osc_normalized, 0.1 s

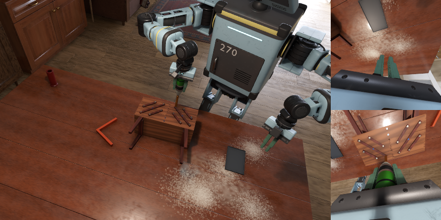R 392 -130 292, -1 -1 -100, 35 -94 1, 37. L 406 329 252, 34 -5 -94, 17 98 1, 12. Base. Camera 1142 270 1019, -59 -36 -73, -60 79 9

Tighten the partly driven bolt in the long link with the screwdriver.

[-0.003, -0.005, -0.008, 0.000, 0.000, 0.000, 1.00, 0.000, 0.000, 0.000, 0.000, 0.000, 0.000, 0.78, 0.000, 0.000, 0.000]
